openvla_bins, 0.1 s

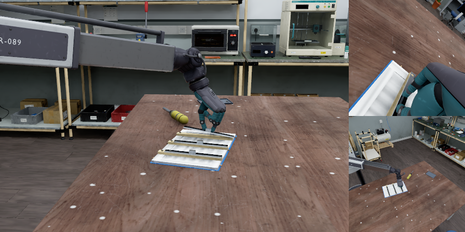R 114 38 1254, -19 93 32, 93 28 -24, 0, tips 16 32 122, 16 61 122, 7 32 73, -8 29 66, -17 31 59. Base. Camera 1165, 0 -97 -26

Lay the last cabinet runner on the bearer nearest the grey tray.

128 129 129 128 128 127 0 128 128 128 128 128 128 128 128 128 128 128 128 128 128 128 128 128 128
